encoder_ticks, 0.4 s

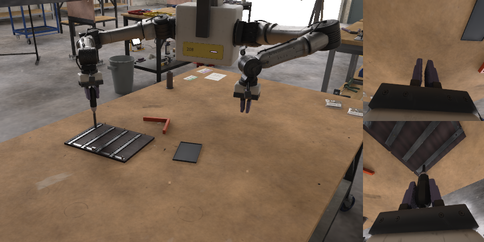R joints 69 63 -72 102 82 -86 -12, 511 -370 169, 6 6 -100, 77 -64 0, 27. L joints 111 59 -123 122 91 -72 60, 432 291 188, 0 1 -100, 0 -100 -1, 10. Torso joints 306. Base. Camera 1660 472 705, -85 -31 -43, -35 94 2
2832,2767,1224,3213,2978,1068,1908,27,3306,2715,646,3431,3086,1232,2727,10,306,0,0,2048

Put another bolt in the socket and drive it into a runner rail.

2829,2766,1221,3216,2971,1071,1911,0,3306,2716,646,3431,3086,1232,2727,10,306,0,0,2048
